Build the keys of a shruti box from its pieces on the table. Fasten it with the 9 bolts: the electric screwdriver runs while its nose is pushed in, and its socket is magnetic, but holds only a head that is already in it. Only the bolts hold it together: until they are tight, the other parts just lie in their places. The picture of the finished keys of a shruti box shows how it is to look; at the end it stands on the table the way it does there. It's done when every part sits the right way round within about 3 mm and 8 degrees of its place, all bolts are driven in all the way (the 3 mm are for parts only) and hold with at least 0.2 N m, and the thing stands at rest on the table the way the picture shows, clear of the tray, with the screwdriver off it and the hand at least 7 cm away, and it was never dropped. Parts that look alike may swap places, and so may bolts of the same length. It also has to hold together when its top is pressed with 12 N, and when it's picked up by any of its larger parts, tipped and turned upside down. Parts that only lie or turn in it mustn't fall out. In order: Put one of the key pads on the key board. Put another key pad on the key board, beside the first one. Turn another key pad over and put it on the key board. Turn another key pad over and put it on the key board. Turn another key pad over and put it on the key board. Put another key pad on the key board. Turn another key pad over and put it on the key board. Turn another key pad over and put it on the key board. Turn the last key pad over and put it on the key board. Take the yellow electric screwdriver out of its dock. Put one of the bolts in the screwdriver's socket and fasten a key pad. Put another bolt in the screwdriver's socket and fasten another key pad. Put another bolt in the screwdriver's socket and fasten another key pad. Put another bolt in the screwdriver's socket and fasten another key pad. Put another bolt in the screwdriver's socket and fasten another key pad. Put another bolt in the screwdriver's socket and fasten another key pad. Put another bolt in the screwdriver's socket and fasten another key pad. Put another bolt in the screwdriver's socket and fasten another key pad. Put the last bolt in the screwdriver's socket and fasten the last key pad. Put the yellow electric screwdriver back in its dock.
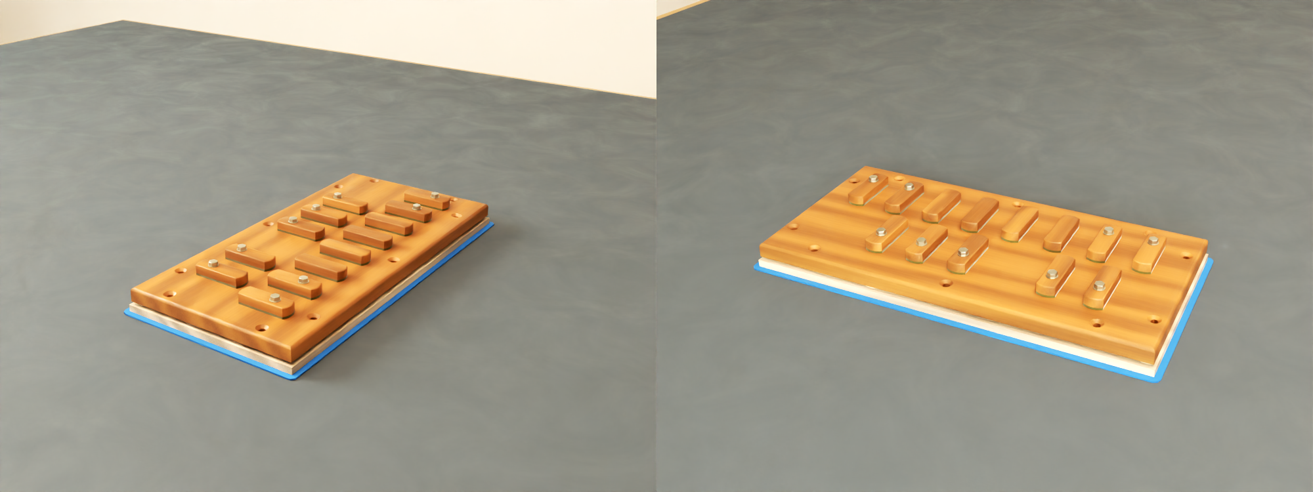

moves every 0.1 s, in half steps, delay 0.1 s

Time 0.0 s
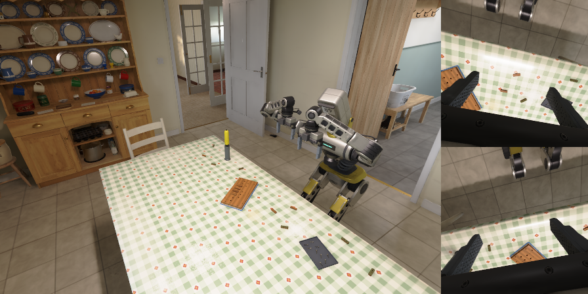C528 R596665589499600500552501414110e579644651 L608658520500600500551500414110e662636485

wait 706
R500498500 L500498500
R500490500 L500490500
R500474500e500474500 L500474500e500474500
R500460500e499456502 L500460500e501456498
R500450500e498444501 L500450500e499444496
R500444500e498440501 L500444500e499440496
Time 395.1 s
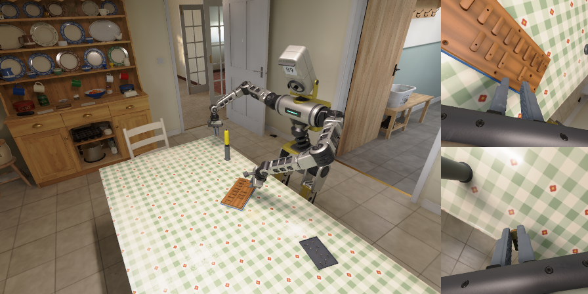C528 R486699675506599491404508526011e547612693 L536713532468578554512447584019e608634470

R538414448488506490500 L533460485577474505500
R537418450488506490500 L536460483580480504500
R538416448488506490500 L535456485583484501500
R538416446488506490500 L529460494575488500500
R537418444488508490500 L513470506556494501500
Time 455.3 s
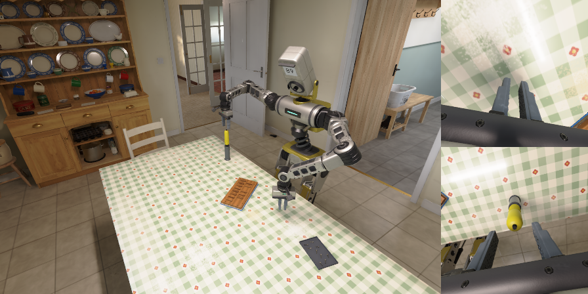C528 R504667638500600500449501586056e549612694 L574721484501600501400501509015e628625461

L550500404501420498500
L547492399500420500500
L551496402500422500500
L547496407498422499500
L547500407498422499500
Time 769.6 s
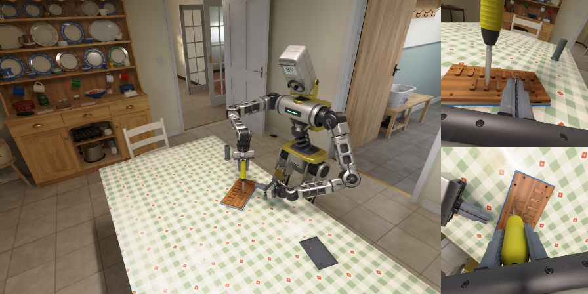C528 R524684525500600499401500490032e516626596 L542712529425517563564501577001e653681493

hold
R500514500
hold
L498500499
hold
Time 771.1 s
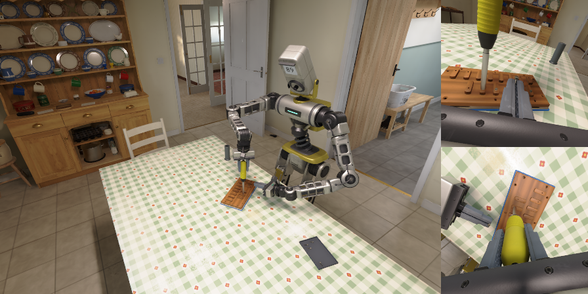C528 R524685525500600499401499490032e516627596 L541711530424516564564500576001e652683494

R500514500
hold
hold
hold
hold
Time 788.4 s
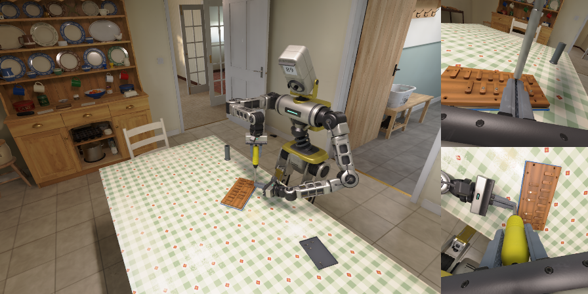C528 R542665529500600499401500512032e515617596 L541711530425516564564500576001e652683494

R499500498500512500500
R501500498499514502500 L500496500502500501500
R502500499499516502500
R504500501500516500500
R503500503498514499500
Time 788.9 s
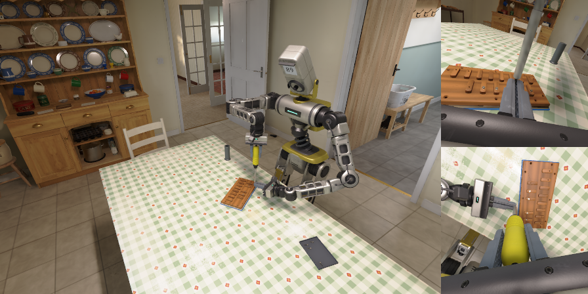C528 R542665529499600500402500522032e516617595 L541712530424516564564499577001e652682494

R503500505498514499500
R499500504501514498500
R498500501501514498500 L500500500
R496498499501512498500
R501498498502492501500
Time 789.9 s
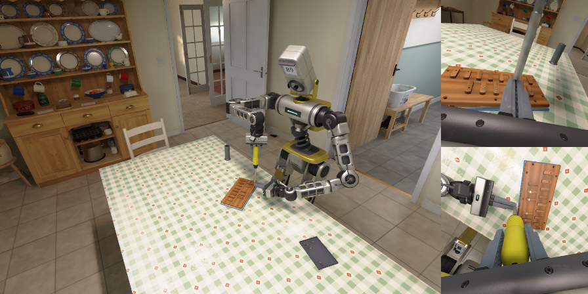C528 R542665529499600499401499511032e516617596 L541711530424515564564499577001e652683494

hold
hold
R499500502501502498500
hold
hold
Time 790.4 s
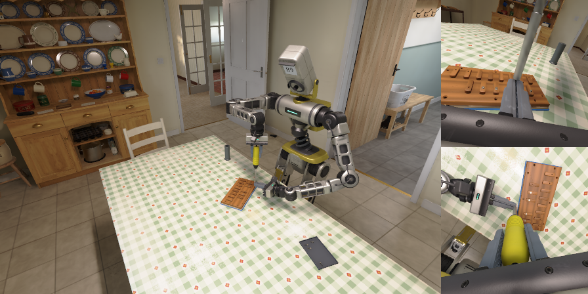C528 R542666529499600499401500511032e515617596 L541711530424516564564499577000e652683494

hold
hold
hold
hold
hold
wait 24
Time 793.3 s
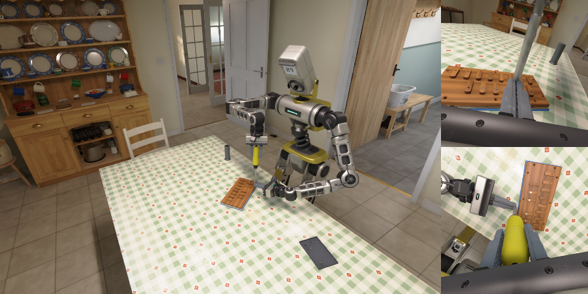C528 R542666529500600499401500512032e515617596 L541711530424515564564499576000e652683494

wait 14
L500500500500500500515
hold
hold
hold
hold
L511498491
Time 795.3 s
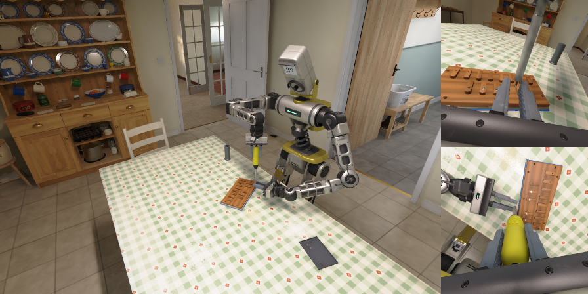C528 R542666529500600499401500512032e515617596 L541711530424515564564499576015e652683494

L525496478498498499500
R489502495 L535500456487498494500
R473508486 L538504432475498487500
R449518475 L540506411466498482500
R429526465 L542508404462498479500
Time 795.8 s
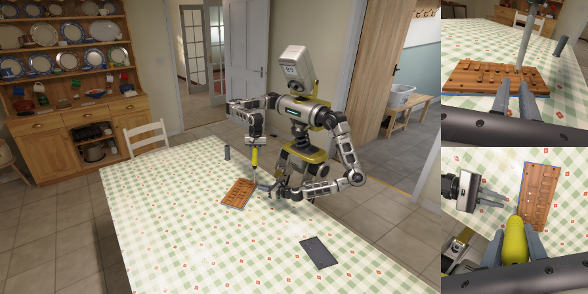C528 R539667528500600499401500512032e516618596 L548711521425525561563504577015e659676488

R422528461 L543510400459500476500
R425528462 L543512400457500475500
R447528473 L542514397459502476500
R475528487 L542514397460502474500
R493518496 L543512394460504472500
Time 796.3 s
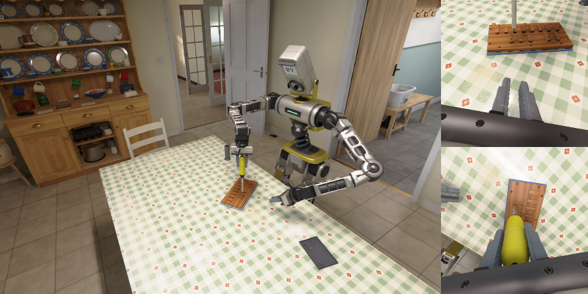C528 R521675519501600500401501512032e518622591 L559714494434561544566519573015e664656473

L543510394460506472500
L545510394462506473500
L547508395463506471500
L548506397463506469500
R500498500 L545504399463508469500
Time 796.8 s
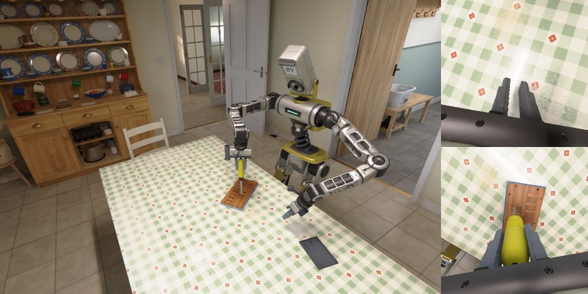C528 R521677518500600499401500512032e518623591 L571717465455587520575525561015e664646468

L548504397463508469500
L550504398466508467500
L552504398466510465500
L551506400469510464500
L550504398469508464500
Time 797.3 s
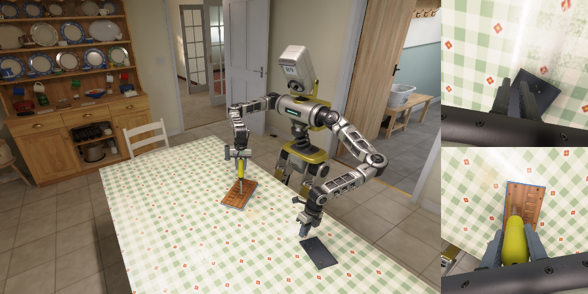C528 R520677518500600499401500512032e518623590 L585719437484598491586518547015e659644466

L550502398471508465500
L542510412474508468500
L529524433480508474500
L515532461488504484500
L506534485
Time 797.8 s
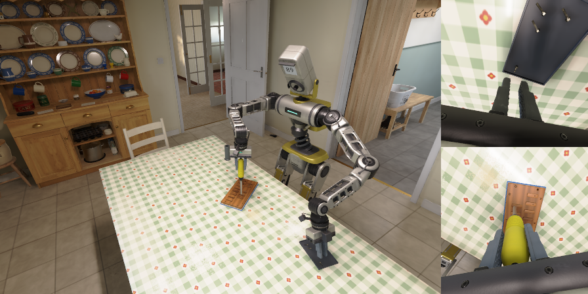C528 R521677518500600499401500512032e518623590 L597721413512594468592501538015e650647465

L501526498
L499512502500502500500
hold
L499500502500500500500
L500500500
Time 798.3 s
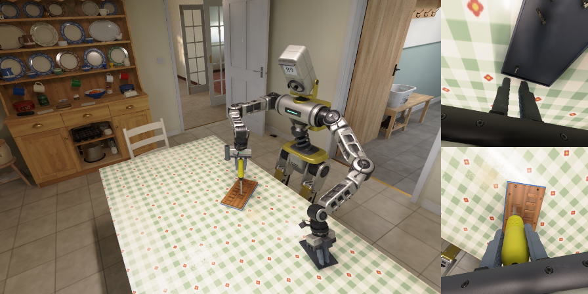C528 R521677518500600499401500512032e518623590 L598726411514593466593499537015e647649466

hold
hold
hold
hold
hold
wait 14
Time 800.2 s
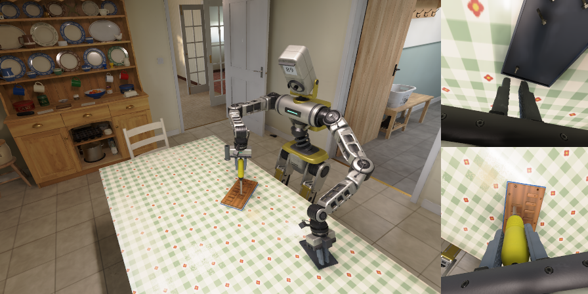C528 R521677518500600499401500512032e518623590 L598726411515593466593499537015e647649466

hold
hold
hold
hold
hold
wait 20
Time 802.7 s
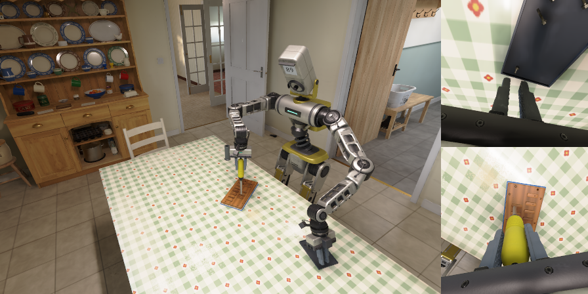C528 R521677518500600499401500512032e518623590 L598726411515593466593499537015e647649466

hold
hold
hold
hold
hold
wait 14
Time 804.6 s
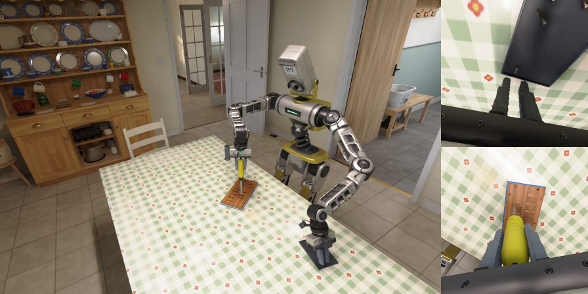C528 R521677518500600499401500512032e518623590 L598726411515593466593499537015e647649466

hold
hold
hold
hold
hold
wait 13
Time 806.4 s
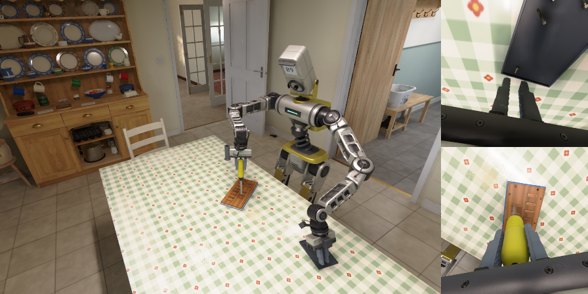C528 R521677518500600499401500512032e518623590 L598726411515593466593499537015e647649466

hold
hold
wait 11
L500500500500500500493
R500500500 L498508499500504500500
R500504500 L496518501500510500500
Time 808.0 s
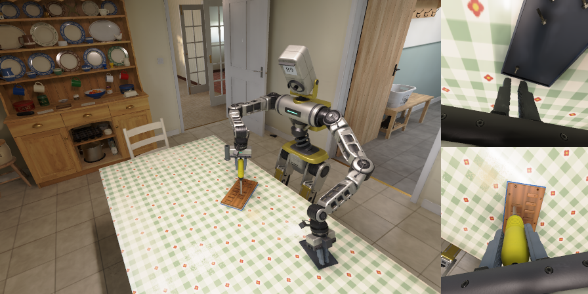C528 R521677518500600499401500512032e518623590 L598726411515593466593499537007e647649466

R499508502 L498520501500510500500
R499510502 L499512502
R499506502 L499506502
R500502500 L500506500
R502500499 L500504500
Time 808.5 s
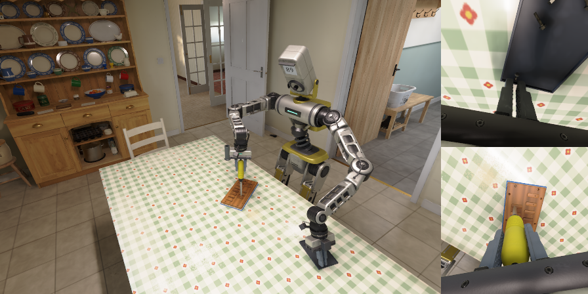C528 R520680519500600499401500512032e518624591 L597730411513593465595499532007e646651466

R502500499 L500504500
hold
L499504502
R500498500 L499504502
R500500500
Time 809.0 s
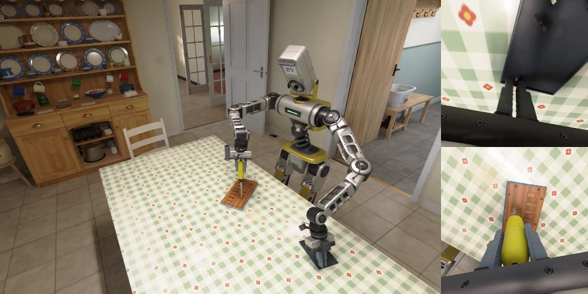C528 R521680518500600499401500512032e518624591 L597731411513593465595499532007e646651467

L500502500
R500500500 L500504500
L500504500
R500500500
R500502500
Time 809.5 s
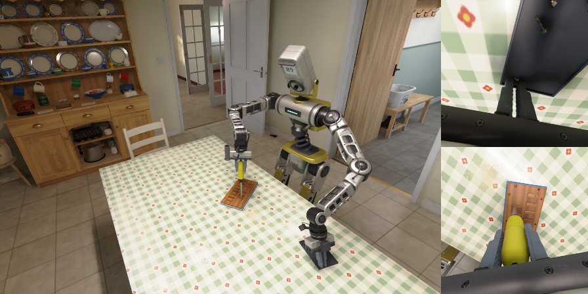C528 R521681518500600499401500512032e518624591 L597732411513593465595500532007e646652467

R502502499
hold
hold
R500498500 L500504500500500500493
hold
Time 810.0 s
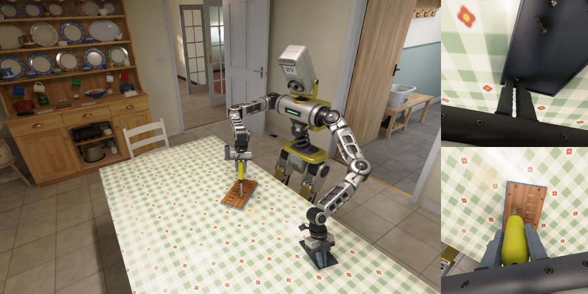C528 R521681518500600499401500512032e518625590 L597732411513593465595500532004e646652467

hold
hold
hold
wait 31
R500500500 L500500500
R500502500 L499486502
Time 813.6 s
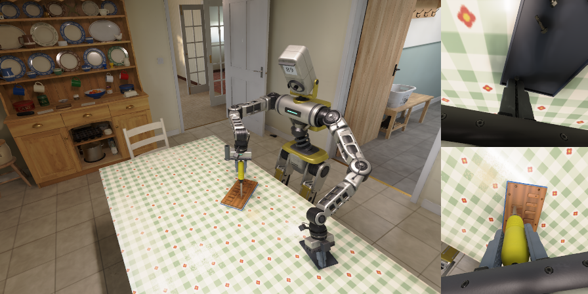C528 R521681518500600499401500512032e518625591 L597732411513593465595500533001e646652467

R500506500 L495472511501500502500
R500508500 L482468532507496510500
R500510500 L469474558514494516500
R501510498 L463484581519492522500
R501512498 L458490596522490525500
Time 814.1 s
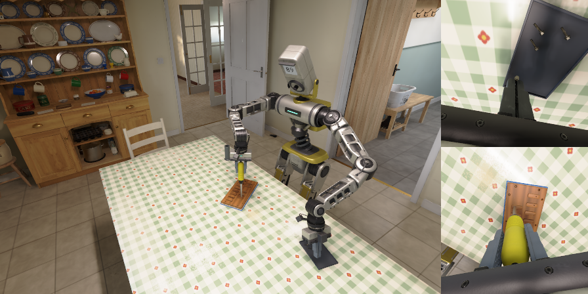C528 R521683518500600499401500512032e519625590 L592725420505596471593506535001e650649466

R500512500 L455490600524490526500
R500512500 L453490599526490526500
R500512500 L454490597528490525500
R500512500 L452490597528490525500
R500512500 L450490596526490524500
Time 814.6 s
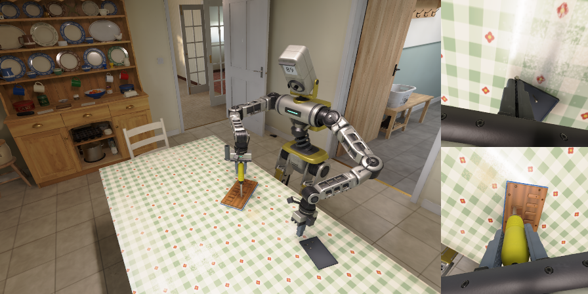C528 R521683518500600500401500512032e519626590 L580722447484598493587517547001e656648466

L451494598527490522500
R500512500 L453494601529490521500
L456492602529490521500
R500512500 L455488600529490521500
L454488597529492521500
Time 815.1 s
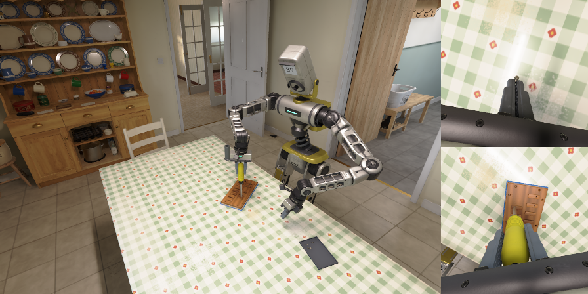C528 R521684518500600500401500512032e519626590 L567720474464592515577521560001e658651468

L456488598532492519500
R498512499 L457488600532492519500
L456486598532492518500
R500512500 L456486596532494518500
L456486596533494516500
